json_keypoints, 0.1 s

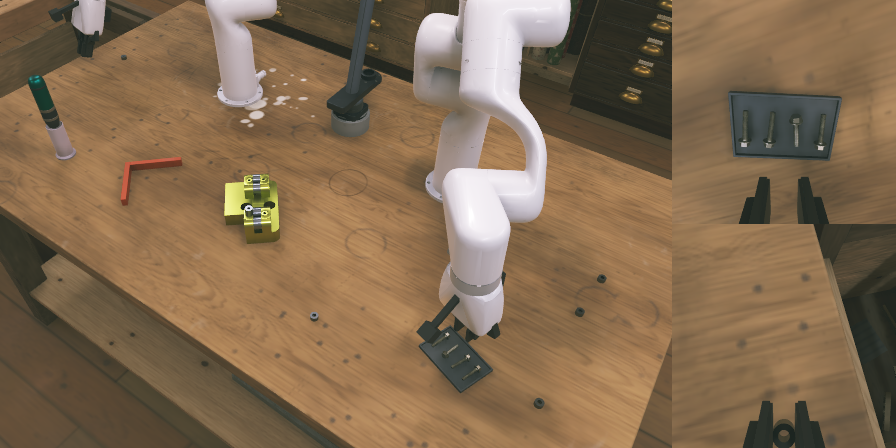R 208 -779 67, 41 -8 -91, -21 -98 -1, 15. L 459 551 101, -13 4 -99, -31 -95 0, 19. Camera 1063 694 947, -57 -39 -72, -57 82 1
{"right": {"points": [158.8, -769.5, 176.2, 211.8, -762.2, 67.4, 204.5, -796.5, 67.1]}, "left": {"points": [474.8, 546.2, 220.2, 453.1, 532.2, 101.4, 465.0, 569.5, 101.3]}}

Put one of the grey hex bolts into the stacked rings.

{"right": {"points": [158.7, -769.7, 175.9, 210.9, -765.9, 67.0, 205.2, -793.1, 66.9]}, "left": {"points": [475.2, 544.9, 214.3, 453.6, 531.4, 95.4, 465.8, 568.7, 95.5]}}
